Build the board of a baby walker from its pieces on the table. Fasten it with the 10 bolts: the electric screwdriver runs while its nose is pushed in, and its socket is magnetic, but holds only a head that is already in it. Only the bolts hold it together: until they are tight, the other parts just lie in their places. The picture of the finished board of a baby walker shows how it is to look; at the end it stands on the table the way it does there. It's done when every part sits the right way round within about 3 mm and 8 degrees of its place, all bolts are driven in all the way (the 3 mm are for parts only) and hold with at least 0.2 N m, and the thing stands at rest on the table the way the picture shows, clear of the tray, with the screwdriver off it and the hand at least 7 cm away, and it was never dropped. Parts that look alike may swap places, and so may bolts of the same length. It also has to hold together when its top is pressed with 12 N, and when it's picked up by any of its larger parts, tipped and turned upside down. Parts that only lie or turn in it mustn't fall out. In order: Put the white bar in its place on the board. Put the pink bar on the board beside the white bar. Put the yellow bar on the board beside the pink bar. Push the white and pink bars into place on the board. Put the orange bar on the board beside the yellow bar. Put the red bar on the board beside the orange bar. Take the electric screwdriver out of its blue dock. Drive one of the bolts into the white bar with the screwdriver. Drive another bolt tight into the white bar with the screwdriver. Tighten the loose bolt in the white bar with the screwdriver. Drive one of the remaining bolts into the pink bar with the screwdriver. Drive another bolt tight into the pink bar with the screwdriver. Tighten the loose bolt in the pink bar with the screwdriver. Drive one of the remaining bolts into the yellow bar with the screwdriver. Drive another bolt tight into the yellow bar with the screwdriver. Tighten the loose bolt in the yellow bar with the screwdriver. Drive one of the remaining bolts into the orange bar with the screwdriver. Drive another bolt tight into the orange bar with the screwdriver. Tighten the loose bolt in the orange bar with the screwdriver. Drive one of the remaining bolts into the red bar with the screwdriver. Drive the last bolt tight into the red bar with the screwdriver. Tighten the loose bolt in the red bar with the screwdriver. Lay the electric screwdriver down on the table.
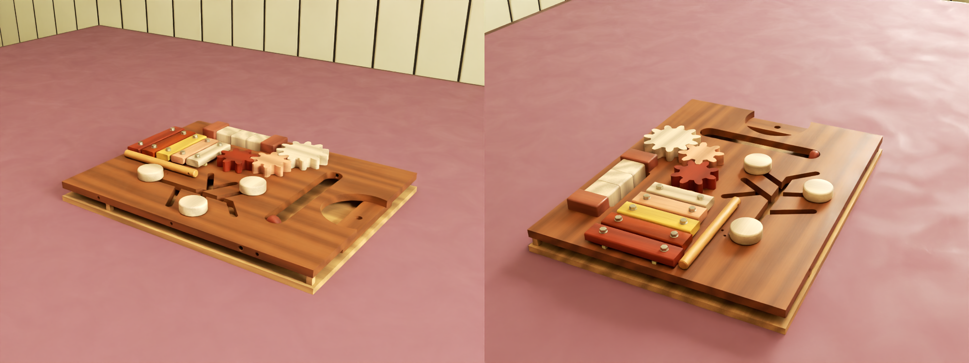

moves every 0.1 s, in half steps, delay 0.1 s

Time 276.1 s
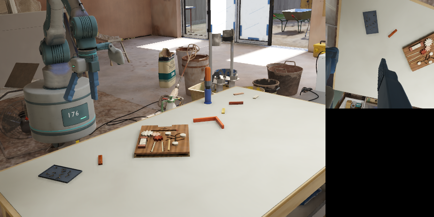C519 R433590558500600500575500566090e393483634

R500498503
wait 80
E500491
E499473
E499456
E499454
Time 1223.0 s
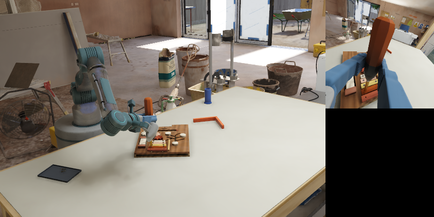C519 R486629604555527579582500443033e419566631

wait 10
R501498504
hold
R499498506
R498498504
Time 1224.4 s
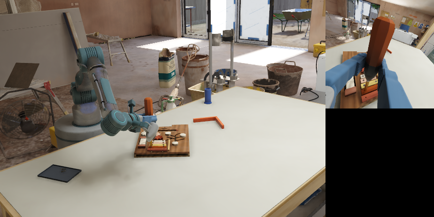C519 R486629604555527579582499443033e419566631

R497498502
R497498499
R499498498
R502498499
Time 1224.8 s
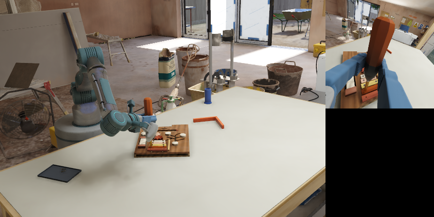C519 R485629604555526579582500443033e419566631

R503498501
R504498502
R503496505
R502496506
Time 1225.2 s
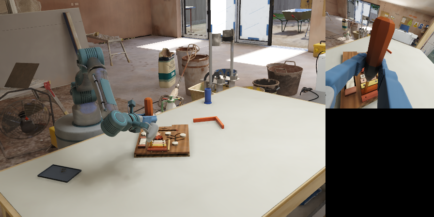C519 R486629604555527579582500443033e419566631

R500496507
R499496506
R498498504
R497496502
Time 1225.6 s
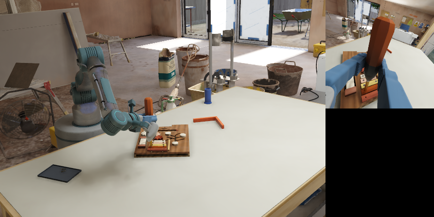C519 R486629604555528579582499443033e419566631

R498496501
hold
hold
R499498503
hold
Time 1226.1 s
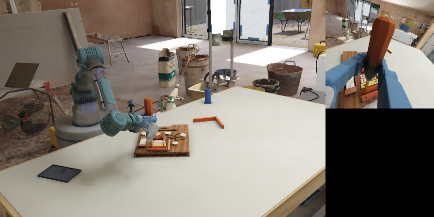C519 R486629604555527579582499443033e419566631

hold
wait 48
R499500503
R499502503
hold
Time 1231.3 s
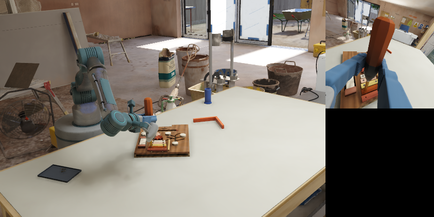C519 R486630604555527579582499443033e419566631

hold
R499502503
hold
hold
hold
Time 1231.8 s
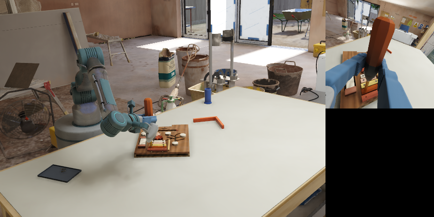C519 R486630604555527579582499443033e419566631

R499502503
hold
hold
R499502503
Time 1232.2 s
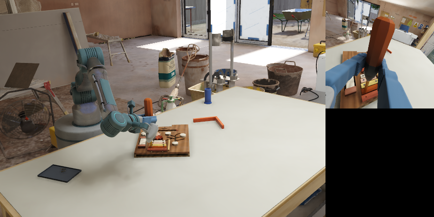C519 R486630604555527579582499443033e419567631

hold
hold
R499502503
hold
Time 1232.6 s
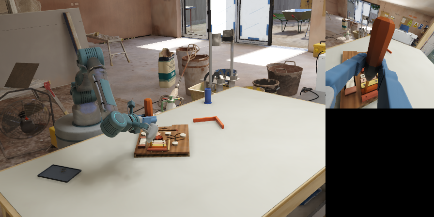C519 R486630604555527579582499443033e419567630

hold
R499502503
hold
hold
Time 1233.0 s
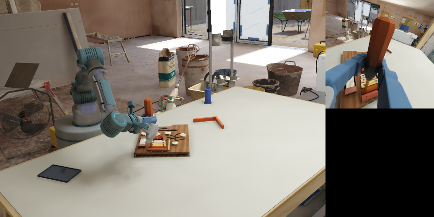C519 R486630604555527579582499443033e419567630

R499502503
hold
hold
R499502503
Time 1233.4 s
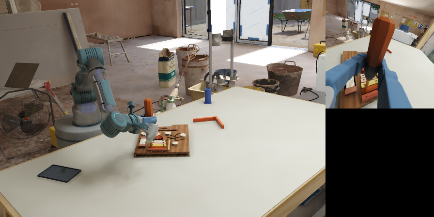C519 R486631604555527579582499443033e419567630

hold
hold
R499502503
hold
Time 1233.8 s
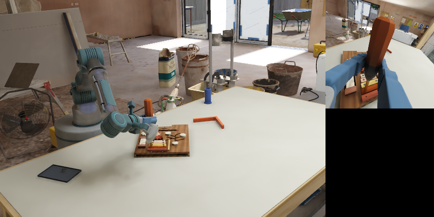C519 R486631604555527579582500443033e419567630

hold
hold
R499502503
hold
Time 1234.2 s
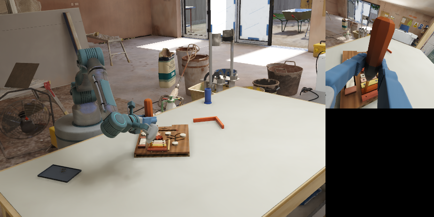C519 R486631604555527579582500443033e419567630

hold
R502502503
hold
hold
